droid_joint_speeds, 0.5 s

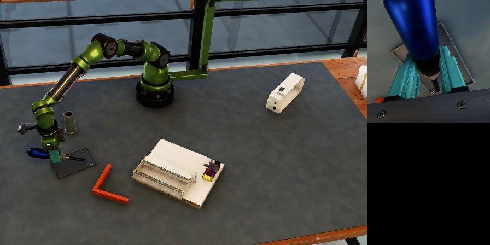R joints 56 54 8 61 -28 82 -161, 344 -424 57, 0 7 -100, -100 4 0, 30. Camera 1477 -307 1243, -70 21 -68, 23 97 7

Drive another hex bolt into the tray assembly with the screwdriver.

[-0.03, 0.02, 0.00, 0.00, 0.01, -0.03, 0.04, 0.79]
